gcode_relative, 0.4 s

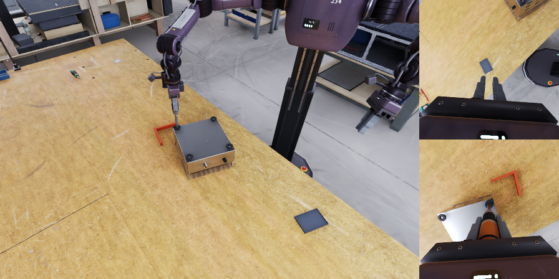R 468 -519 1033, 0 -1 -100, -86 -51 0, 32. L 519 216 1173, 30 -30 -91, -95 -16 -26, 15. Base. Camera 1301 -23 1748, -66 -26 -70, -37 93 0

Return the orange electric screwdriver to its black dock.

T1 G91 G1 X0.0 Y0.0 Z0.0 A0.0 B0.0 C0.0 S0.4
